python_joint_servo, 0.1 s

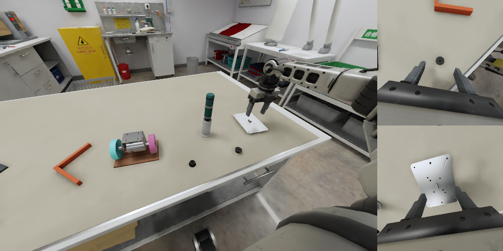R joints 92 67 -99 67 -87 84 8, 470 -511 70, 0 0 -100, -14 -99 0, 70. L joints 89 102 -99 100 -66 66 -64, 348 468 68, 28 -39 -88, -81 -58 0, 70. Torso joints 310. Base. Head -21 42. Camera 118 -30 430, 70 -26 -67, -35 -94 0
right.servo_j([1.614, 1.172, -1.725, 1.170, -1.511, 1.473, 0.135])
right.gripper.move(0.070)
left.servo_j([1.553, 1.779, -1.725, 1.739, -1.148, 1.154, -1.121])
left.gripper.move(0.070)
torso.move(0.310)
base.move(0.000, 0.000, 0.000)
head.move(-0.361, 0.728)

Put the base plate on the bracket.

right.servo_j([1.592, 1.161, -1.727, 1.165, -1.509, 1.449, 0.138])
right.gripper.move(0.055)
